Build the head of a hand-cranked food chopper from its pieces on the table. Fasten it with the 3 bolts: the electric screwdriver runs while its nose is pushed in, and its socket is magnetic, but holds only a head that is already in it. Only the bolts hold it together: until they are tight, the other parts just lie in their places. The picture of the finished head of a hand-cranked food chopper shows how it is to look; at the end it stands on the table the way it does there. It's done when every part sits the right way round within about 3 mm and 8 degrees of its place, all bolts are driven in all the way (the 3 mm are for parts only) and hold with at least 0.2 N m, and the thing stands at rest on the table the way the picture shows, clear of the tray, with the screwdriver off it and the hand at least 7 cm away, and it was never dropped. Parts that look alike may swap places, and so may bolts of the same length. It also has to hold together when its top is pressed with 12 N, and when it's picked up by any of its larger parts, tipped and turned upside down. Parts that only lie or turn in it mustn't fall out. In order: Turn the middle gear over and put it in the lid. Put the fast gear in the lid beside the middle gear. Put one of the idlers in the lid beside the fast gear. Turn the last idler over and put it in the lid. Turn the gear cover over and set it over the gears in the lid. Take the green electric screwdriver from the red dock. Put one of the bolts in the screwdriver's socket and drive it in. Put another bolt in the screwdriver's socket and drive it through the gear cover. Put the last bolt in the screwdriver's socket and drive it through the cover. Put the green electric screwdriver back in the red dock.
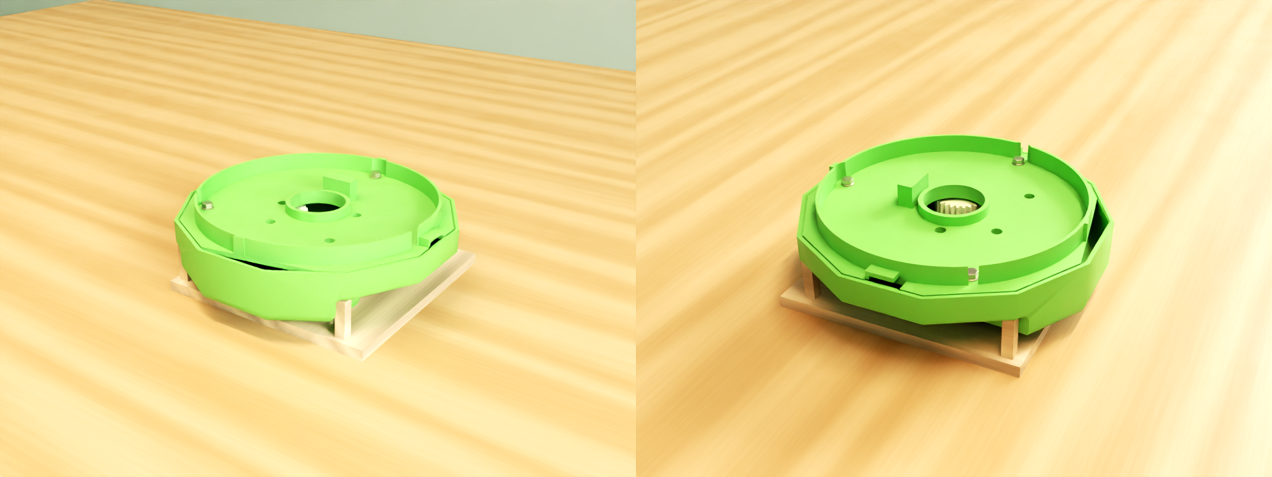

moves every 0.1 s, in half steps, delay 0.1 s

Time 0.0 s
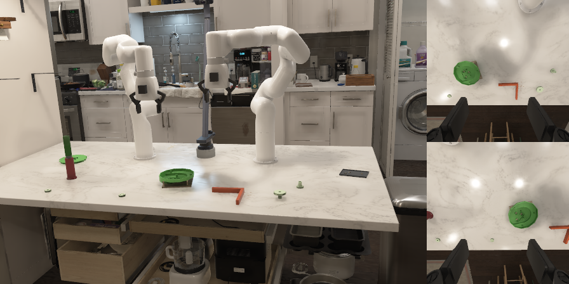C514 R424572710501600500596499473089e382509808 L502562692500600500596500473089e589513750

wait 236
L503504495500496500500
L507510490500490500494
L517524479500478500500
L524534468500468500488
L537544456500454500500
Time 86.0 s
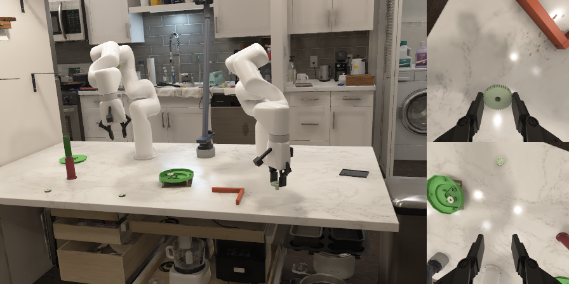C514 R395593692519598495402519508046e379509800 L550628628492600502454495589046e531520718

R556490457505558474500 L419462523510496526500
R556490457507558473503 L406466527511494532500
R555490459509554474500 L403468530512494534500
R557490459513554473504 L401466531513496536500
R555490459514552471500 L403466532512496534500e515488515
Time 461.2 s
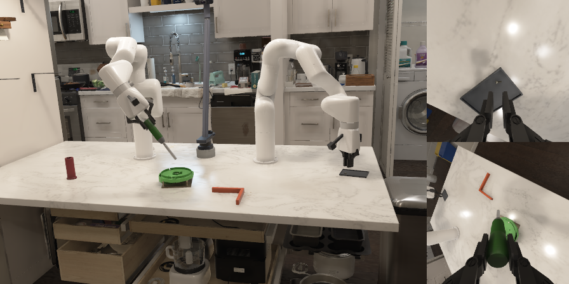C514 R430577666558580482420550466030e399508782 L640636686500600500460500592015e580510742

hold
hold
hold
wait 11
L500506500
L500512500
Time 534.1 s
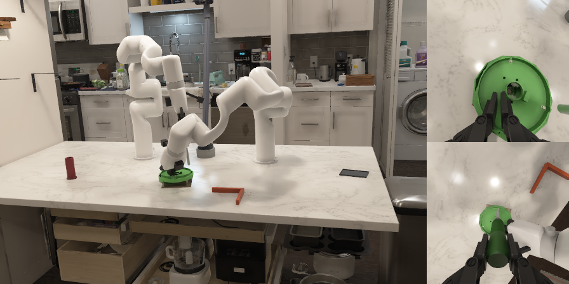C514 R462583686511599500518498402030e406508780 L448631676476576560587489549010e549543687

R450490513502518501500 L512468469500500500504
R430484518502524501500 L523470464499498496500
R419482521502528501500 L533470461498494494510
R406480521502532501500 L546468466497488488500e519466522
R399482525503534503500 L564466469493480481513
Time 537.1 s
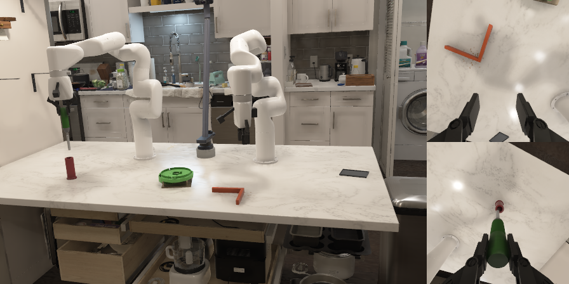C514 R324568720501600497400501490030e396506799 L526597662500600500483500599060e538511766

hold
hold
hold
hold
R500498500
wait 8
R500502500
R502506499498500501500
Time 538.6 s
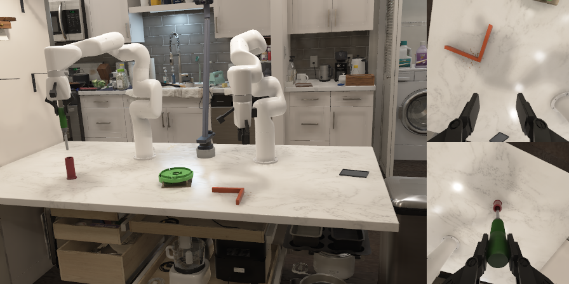C514 R323568720501600497400501491030e396506799 L526597662500600500483500599060e538511765

R502516499
R502526499
R502540499501500502500
R500552500
R502558499
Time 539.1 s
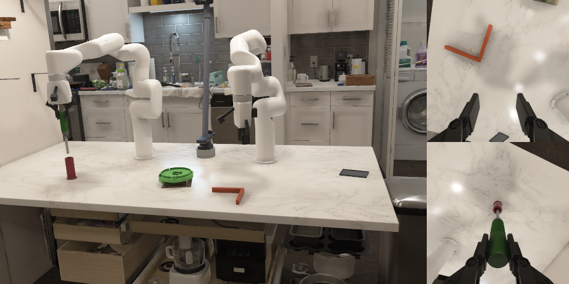C514 R324575720500600497400500491030e396506800 L526597662500600500483500599060e538510765

R502558501
R501554502498500501500
R501552502
R501550502
R502546501
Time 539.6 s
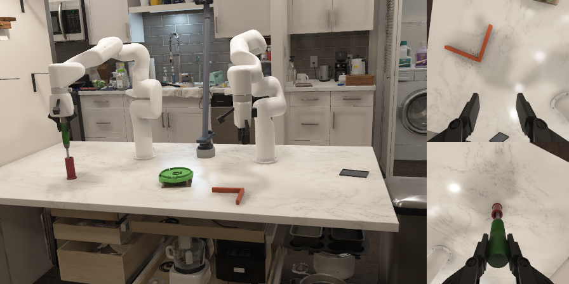C514 R324591720500600496400500491030e396506798 L526597662500600500483500599060e538511765

R501538502
R502530501
R499516498
R500512500
hold
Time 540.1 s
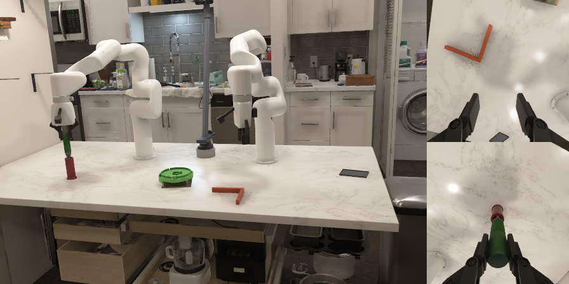C514 R324598720500600496400499491030e395506796 L526597662500600500483500599060e538511765

R500500500
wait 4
R500500500
R500502500
R500504500
R500504500
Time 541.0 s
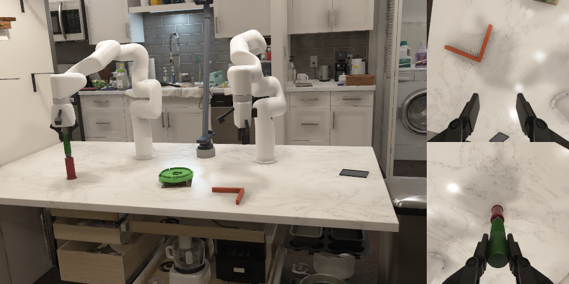C514 R324599720500600496400499491030e395506796 L526597662500600500483500599060e538511765

R500504500
R500504500
R500504500
R500504500
R500504500
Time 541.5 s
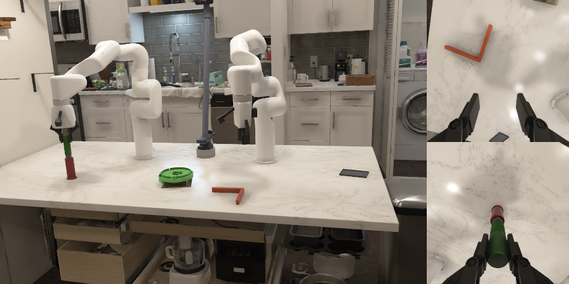C514 R324601720500600496400499491030e394506796 L526597662500600500483500599060e538511765

hold
R500500500
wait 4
R498498501
R498498501500500500518
hold
hold
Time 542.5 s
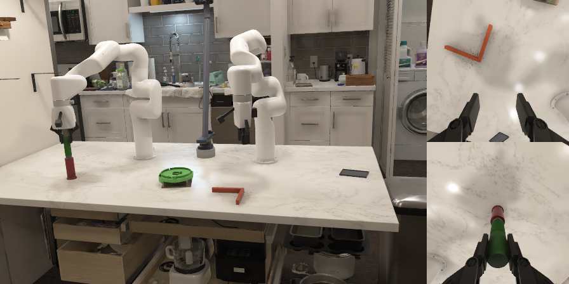C514 R324601720500600496400500491030e394506795 L526597662500600500483500599060e538511765

hold
hold
hold
hold
hold
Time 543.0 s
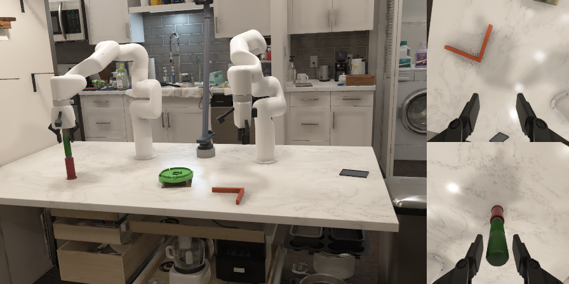C514 R324601720500600496400500491048e394506796 L526597662500600500483500599060e538511765

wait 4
R500496500
R501490502
R501480502
R498472501
R498460501
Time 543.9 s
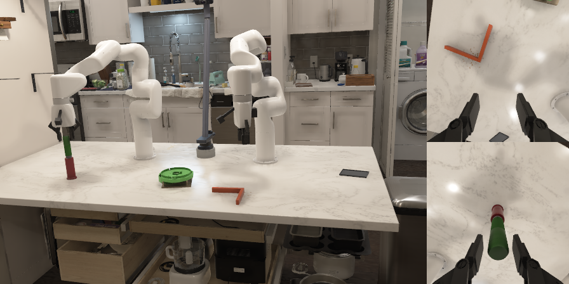C514 R324597720500600496400500491048e395506797 L526597662500600500483500599060e538511765

R500450500
R499448498
R500456500
R501466502
R500476500
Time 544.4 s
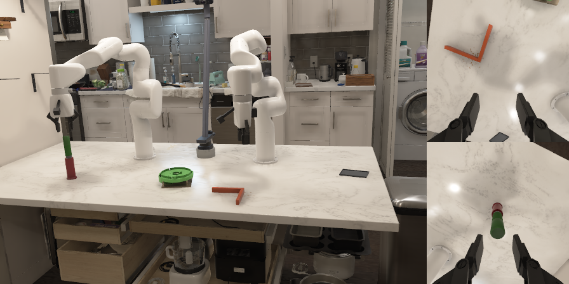C514 R324586720500600496400499491048e396506800 L526597662500600500483500599060e538510765

R500490500
hold
hold
hold
hold
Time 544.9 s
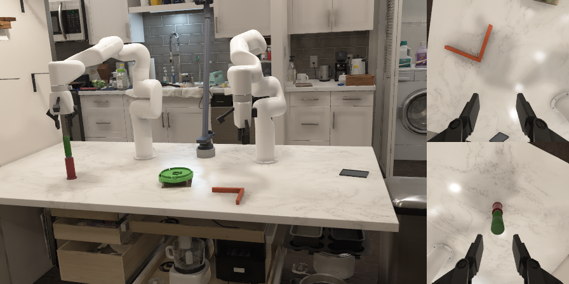C514 R324585720500600496400500491048e396506800 L526597662500600500483500599060e538511765

hold
hold
hold
hold
hold
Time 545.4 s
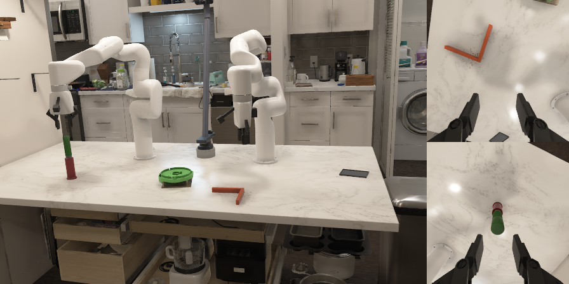C514 R324585720500600496400500491048e396506800 L526597662500600500483500599060e538511765

done
